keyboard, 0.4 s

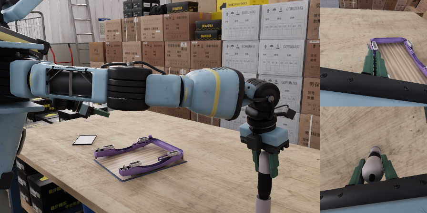R 268 339 743, 17 98 12, 57 0 -82, 35. L -253 337 1369, 90 39 21, 23 0 -97, 4. Base. Camera 514, 0 22 98, 100 2 0

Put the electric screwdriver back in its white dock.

R> d1 f2 x35 L> z3
